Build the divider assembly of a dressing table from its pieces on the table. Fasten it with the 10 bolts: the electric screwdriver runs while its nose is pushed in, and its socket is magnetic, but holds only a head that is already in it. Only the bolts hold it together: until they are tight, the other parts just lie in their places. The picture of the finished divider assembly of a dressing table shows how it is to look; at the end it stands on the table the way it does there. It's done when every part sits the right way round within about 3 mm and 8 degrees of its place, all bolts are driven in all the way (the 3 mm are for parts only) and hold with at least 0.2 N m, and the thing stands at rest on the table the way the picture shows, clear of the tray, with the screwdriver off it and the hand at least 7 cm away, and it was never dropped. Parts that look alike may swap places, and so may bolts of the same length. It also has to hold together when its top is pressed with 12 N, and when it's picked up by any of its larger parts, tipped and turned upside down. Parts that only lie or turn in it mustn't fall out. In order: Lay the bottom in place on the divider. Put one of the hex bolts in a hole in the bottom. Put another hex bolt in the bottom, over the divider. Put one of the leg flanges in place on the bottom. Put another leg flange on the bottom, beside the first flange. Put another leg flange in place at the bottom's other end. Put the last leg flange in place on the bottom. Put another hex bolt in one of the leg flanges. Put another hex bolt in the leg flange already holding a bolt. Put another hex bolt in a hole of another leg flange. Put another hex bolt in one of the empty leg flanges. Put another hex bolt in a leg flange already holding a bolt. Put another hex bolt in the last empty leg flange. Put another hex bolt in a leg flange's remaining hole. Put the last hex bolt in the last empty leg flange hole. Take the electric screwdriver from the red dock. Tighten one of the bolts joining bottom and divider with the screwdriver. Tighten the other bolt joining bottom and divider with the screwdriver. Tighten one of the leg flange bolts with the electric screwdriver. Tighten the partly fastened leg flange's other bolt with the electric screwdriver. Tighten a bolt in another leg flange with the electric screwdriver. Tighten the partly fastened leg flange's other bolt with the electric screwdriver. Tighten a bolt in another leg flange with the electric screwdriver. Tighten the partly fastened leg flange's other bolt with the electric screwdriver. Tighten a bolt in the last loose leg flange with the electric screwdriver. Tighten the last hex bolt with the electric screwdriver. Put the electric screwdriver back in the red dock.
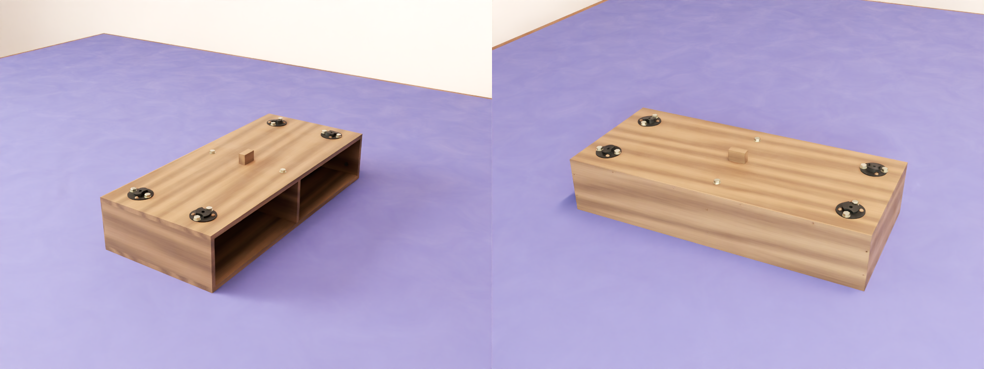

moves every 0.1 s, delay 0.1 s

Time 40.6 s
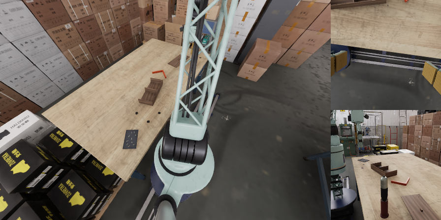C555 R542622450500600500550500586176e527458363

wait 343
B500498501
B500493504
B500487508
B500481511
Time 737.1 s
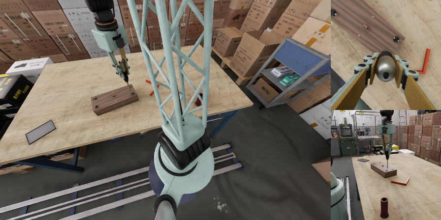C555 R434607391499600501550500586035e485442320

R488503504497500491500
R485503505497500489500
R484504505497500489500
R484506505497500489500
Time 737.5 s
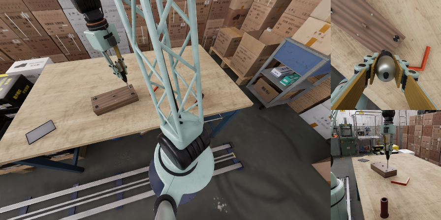C555 R429608393513599497550496586035e476446326

R485506505497500489500
R486506504497500491500
R489505503498500493500
R492504503499500495500
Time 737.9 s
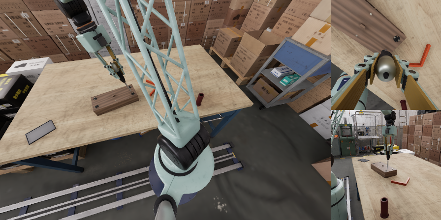C555 R423611395528596492550493587035e462454335

R495502502500500497500
R498500501500500498500
hold
hold
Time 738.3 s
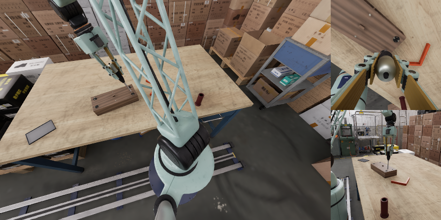C555 R421612395533594491549491587035e456457338

hold
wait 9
R500499499
R502499498
R504500496
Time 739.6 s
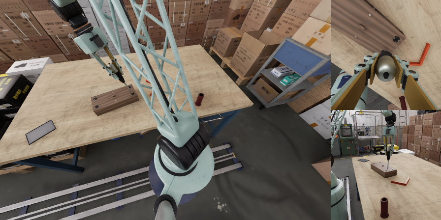C555 R421612395533594491549491587035e456457338

R504501496
R503501498
R502501500499500500500
R501501500
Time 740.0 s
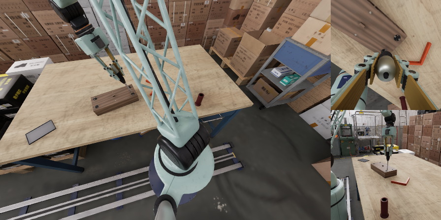C555 R422613394532594492549491587035e457456338

R501502500
R500501499
R500501499
R500502499
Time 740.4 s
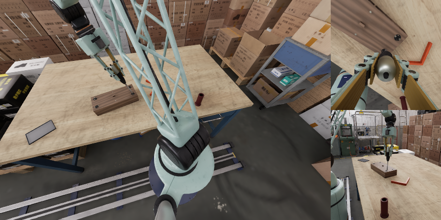C555 R423613394533594491549491587035e457457338

hold
hold
hold
hold
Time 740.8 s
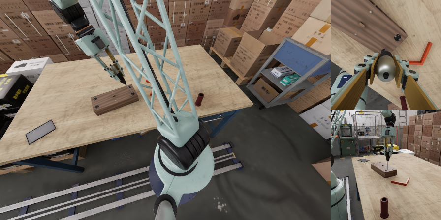C555 R423613394533594491549491587035e456457338

hold
hold
R501501499500500501500
R503500499
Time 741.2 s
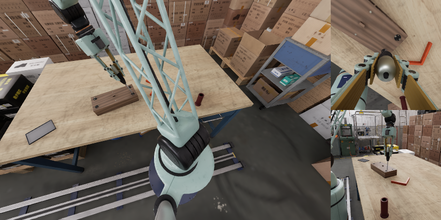C555 R423613394533594491549491587035e456457338

R505499498501500502500
R506498498501500503500
R507498498501500504500
R509498498500500504500
